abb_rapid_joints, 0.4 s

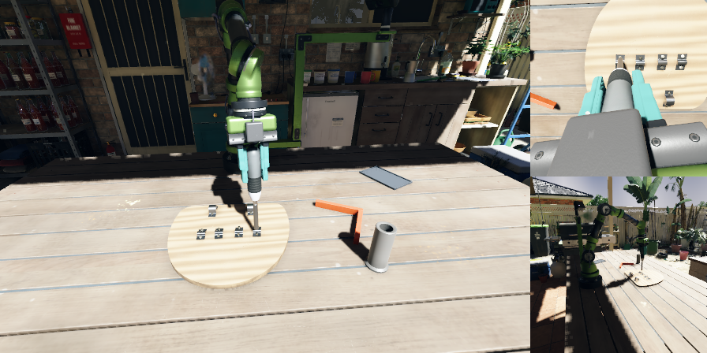R joints 6 18 13 98 -22 66 -19, 444 34 184, 16 2 -99, 15 -99 0, 32. Camera 906 29 422, -88 5 -47, 7 100 -2
MoveAbsJ [6.5,17.5,12.8,97.7,-21.9,65.7,-18.9], vmax, fine, tool0;
g_MoveTo 31.9;

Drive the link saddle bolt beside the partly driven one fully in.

MoveAbsJ [6.7,16.2,12.8,99.7,-21.0,64.5,-18.1], vmax, fine, tool0;
g_MoveTo 0.4;
